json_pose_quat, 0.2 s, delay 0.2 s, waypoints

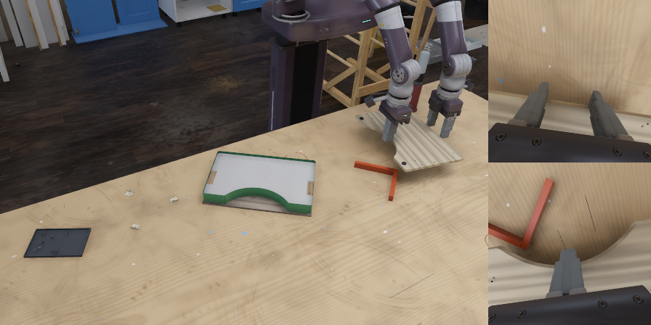R 523 -99 86, -1 -3 -100, -99 17 1, 0. L 557 80 81, 0 2 -100, 98 -17 -1, 60. Base. Camera 1351 -1022 899, -70 35 -62, 45 89 -1
{"right": {"position": [0.523, -0.099, 0.086], "rotation": [0.012, 0.644, -0.765, 0.006], "gripper": 0.000}, "left": {"position": [0.557, 0.080, 0.081], "rotation": [0.008, -0.766, -0.642, -0.005], "gripper": 0.060}, "base": [0.000, 0.000, 0.000]}

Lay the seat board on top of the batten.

{"right": {"position": [0.526, -0.092, 0.088], "rotation": [0.001, 0.644, -0.765, 0.001]}, "left": {"position": [0.556, 0.074, 0.082], "rotation": [0.000, -0.765, -0.644, 0.001]}, "base": [0.000, -0.007, 0.000]}
